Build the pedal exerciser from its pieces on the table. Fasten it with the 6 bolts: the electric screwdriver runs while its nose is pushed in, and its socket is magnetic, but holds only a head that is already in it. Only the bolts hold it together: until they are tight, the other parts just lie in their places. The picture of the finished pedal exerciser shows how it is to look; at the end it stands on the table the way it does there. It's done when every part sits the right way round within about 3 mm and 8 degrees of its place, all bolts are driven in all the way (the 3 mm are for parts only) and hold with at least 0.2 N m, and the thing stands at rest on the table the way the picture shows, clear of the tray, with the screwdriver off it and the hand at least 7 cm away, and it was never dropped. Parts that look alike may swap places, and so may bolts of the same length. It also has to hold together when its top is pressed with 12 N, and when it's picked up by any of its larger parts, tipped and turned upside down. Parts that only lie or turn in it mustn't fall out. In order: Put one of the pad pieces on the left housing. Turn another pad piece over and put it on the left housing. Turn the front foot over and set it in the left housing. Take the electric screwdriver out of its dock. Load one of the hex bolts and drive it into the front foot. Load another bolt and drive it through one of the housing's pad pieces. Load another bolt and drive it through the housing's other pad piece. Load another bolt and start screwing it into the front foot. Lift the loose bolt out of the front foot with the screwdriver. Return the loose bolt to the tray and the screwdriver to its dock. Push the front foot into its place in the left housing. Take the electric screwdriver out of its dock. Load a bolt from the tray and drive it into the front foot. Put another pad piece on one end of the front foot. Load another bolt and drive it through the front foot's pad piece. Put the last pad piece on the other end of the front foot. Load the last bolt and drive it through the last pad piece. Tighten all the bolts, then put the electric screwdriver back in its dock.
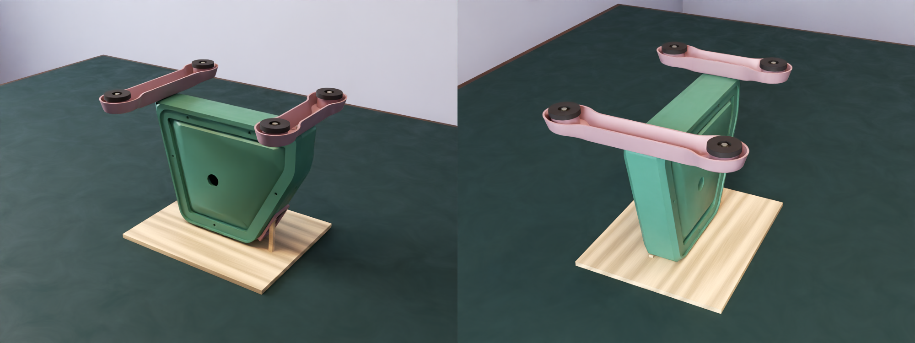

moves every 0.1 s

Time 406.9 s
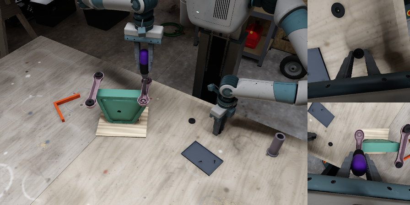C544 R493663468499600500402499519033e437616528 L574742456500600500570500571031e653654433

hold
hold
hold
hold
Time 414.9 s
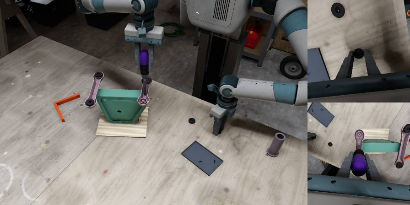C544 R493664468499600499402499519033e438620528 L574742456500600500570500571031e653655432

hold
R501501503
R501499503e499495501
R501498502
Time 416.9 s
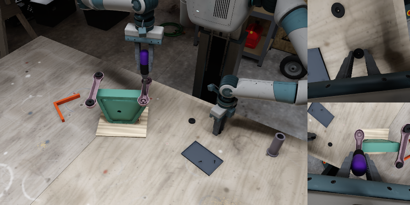C544 R493664468499600499402499519033e437617529 L574742456500600500570500571031e653654433

hold
hold
hold
hold
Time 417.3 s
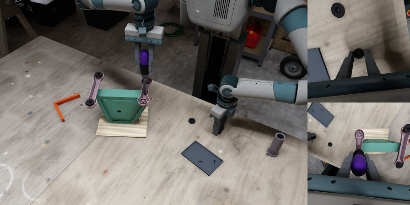C544 R493664468499600499402499519033e437617529 L574742456500600500570500571031e653654433

hold
hold
hold
hold
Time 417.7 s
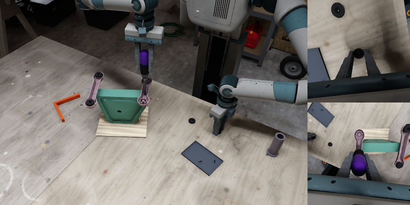C544 R493664468499600499402499519033e437617529 L574742456500600500570500571031e653654433

hold
hold
R501506503
hold
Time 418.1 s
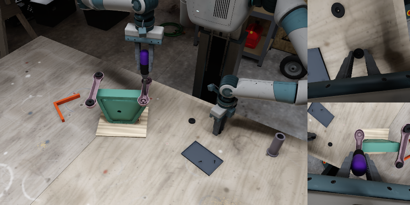C544 R493664468499600499402499519033e437617529 L574742456500600500570500571031e653654433

hold
hold
R501505503
hold
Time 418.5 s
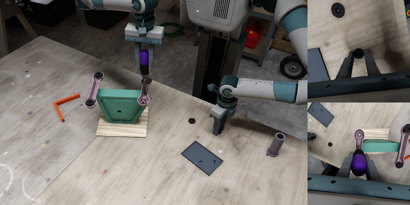C544 R494664468499600499402499519033e437617529 L574742456500600500570500571031e653654433

hold
hold
hold
hold
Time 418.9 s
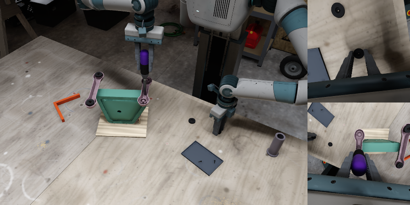C544 R494664468499600499402499519033e437617529 L574742456500600500570500571031e653654433

Re501510499
hold
hold
hold
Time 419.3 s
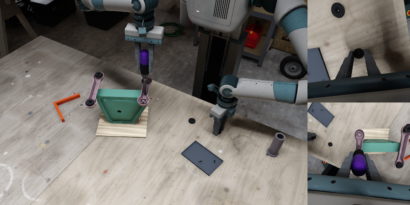C544 R494664468499600499402499519033e437618528 L574742456500600500570500571031e653654433

hold
R501503503
R502500503e500494500
R502498502
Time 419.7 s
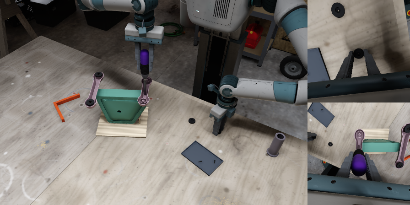C544 R494663468499600499402500519033e437618528 L574742456500600500570500571031e653654433

hold
hold
hold
R502504503e500501500
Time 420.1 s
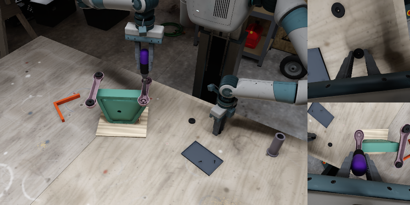C544 R493663468498600498402499519033e437615529 L574742456500600500570500571031e653653433

R502507503e499499501
R502508503
hold
hold
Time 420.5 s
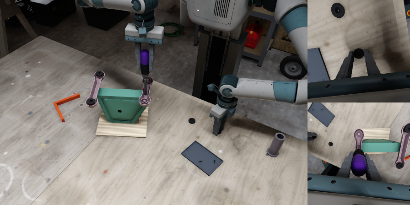C544 R494664469500600499402500519033e437614529 L574742457500600500570500571031e653653433

R500505501
hold
hold
hold
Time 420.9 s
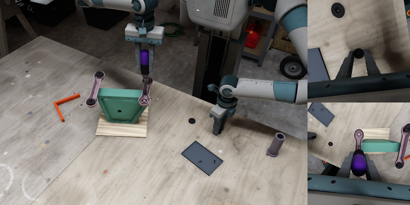C544 R494664469499600500402499519032e437614529 L574742457500600500570500571031e653653433

hold
hold
hold
hold
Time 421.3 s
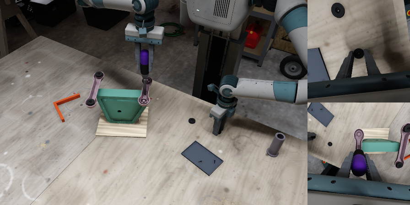C544 R494664469498600500402499519032e437614529 L574742457500600500570500571031e653653433

hold
hold
hold
hold
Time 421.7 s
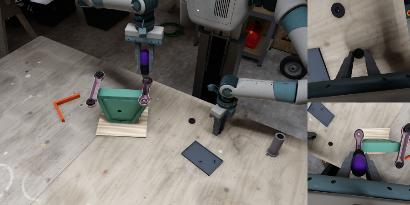C544 R494664469499600500402499519033e437614529 L574742456500600500570500571031e653653433

hold
hold
hold
hold
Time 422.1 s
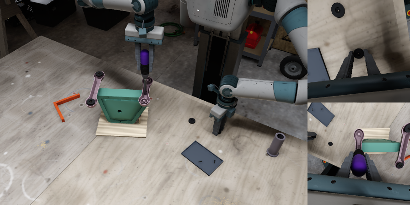C544 R494664469499600500402499519033e437614529 L574742456500600500570500571031e653653433

hold
R501505501
hold
R501507503501500499500
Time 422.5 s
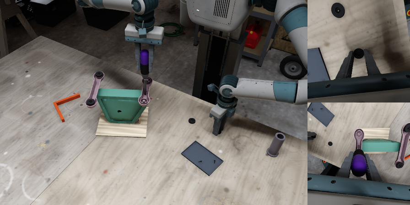C544 R494664469500600500402500519033e437614529 L574742456500600500570500571031e653653433

R501505501
hold
hold
hold
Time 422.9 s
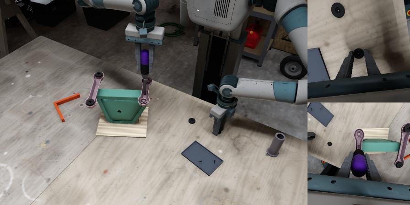C544 R494664469498600500402498519033e437614528 L574742456500600500570500571031e653653433

hold
hold
R500505502
hold
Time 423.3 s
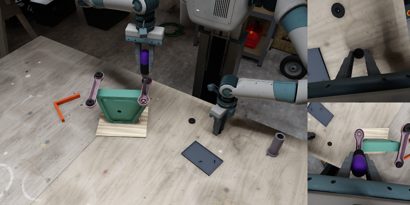C544 R494664469498600500402498519032e437614528 L574742457500600500570500571031e653653433

hold
hold
hold
hold
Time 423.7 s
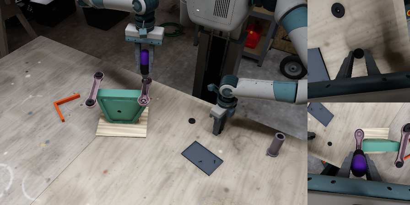C544 R494664469498600500402498519033e437614528 L574742457500600500570500571031e653653433

R501505501e500515500
hold
hold
hold
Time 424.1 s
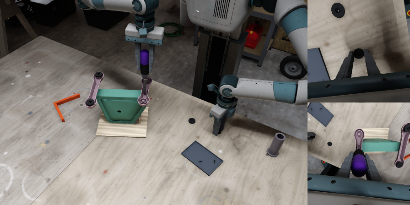C544 R494664469499600500402499519033e437616528 L574742456500600500570500571031e653654433

hold
hold
hold
hold
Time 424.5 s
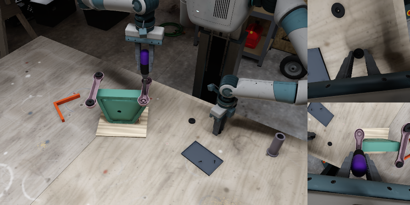C544 R494664469499600500402499519033e437616528 L574742456500600500570500571031e653654433

hold
hold
hold
hold
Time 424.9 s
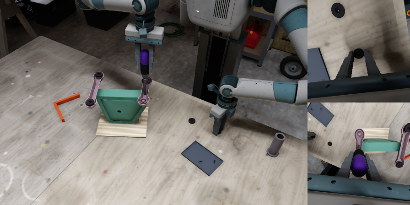C544 R494664469498600500402499519033e437616528 L574742456500600500570500571031e653654433

hold
hold
hold
hold
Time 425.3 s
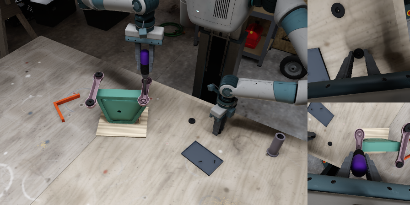C544 R494664469499600500402499519033e437616528 L574742456500600500570500571031e653654433

hold
hold
hold
hold
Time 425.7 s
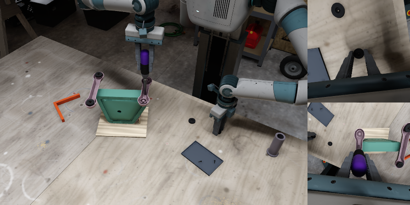C544 R494664468499600500402499519033e437616528 L574742456500600500570500571031e653654433

hold
hold
hold
hold
